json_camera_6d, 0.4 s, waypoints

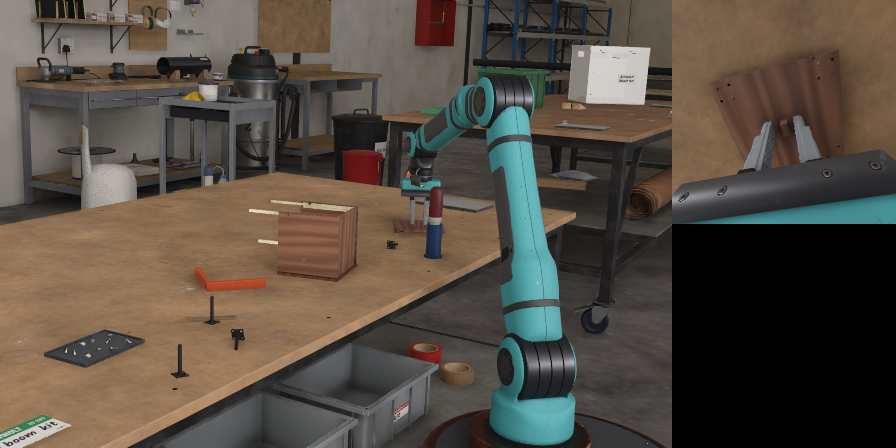R 243 -11 2593, -3 98 22, -100 -4 3, 26. Base. Camera 555, 3 -98 -21
{"arm": {"position": [0.243, -0.011, 2.593], "rotation": [-0.037, 0.217, -0.975, -0.999, -0.038, 0.029], "gripper": 0.026}, "base": [0.000, 0.000, 0.000]}

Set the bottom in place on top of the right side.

{"arm": {"position": [0.243, -0.011, 2.593], "rotation": [-0.037, 0.218, -0.975, -0.999, -0.037, 0.029], "gripper": 0.000}, "base": [0.000, 0.000, 0.000]}
